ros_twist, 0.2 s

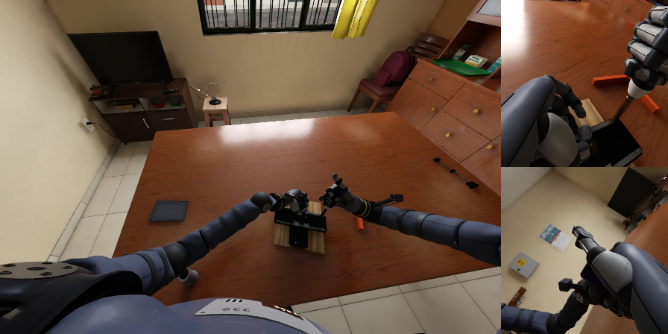R 422 -180 217, -55 79 26, 83 54 13, 0, tips 68 95 78, 21 33 76, 6 28 64, -11 26 57, -27 35 69. L 460 -163 71, -20 -76 -61, -97 26 0, 3, tips 18 -34 106, 18 -60 108, 7 -44 74, -10 -40 66, -22 -39 59. Base. Head 9 50. Camera 125 12 693, 63 10 -77, 16 -99 0

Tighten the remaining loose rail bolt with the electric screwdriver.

right_twist: {linear: {x: 0.000, y: 0.000, z: -0.003}, angular: {x: 0.00, y: 0.00, z: 0.00}}
right_gripper: {position: 0.000}
right_thumb: {thumb_x: 0.000, thumb_y: 0.000, thumb_z: 0.000}
right_index: {index_x: 0.000, index_y: 0.000, index_z: 0.000}
right_middle: {middle_x: 0.000, middle_y: 0.000, middle_z: 0.000}
right_ring: {ring_x: 0.000, ring_y: 0.000, ring_z: 0.000}
right_little: {little_x: 0.000, little_y: 0.000, little_z: 0.000}
left_twist: {linear: {x: 0.000, y: 0.000, z: 0.000}, angular: {x: 0.00, y: 0.00, z: 0.00}}
left_gripper: {position: 0.003}
left_thumb: {thumb_x: 0.000, thumb_y: 0.000, thumb_z: 0.000}
left_index: {index_x: 0.000, index_y: 0.000, index_z: 0.000}
left_middle: {middle_x: 0.000, middle_y: 0.000, middle_z: 0.000}
left_ring: {ring_x: 0.000, ring_y: 0.000, ring_z: 0.000}
left_little: {little_x: 0.000, little_y: 0.000, little_z: 0.000}
cmd_vel: {linear: {x: 0.000, y: 0.000}, angular: {z: 0.00}}
head: {pan: 0.00, tilt: 0.00}
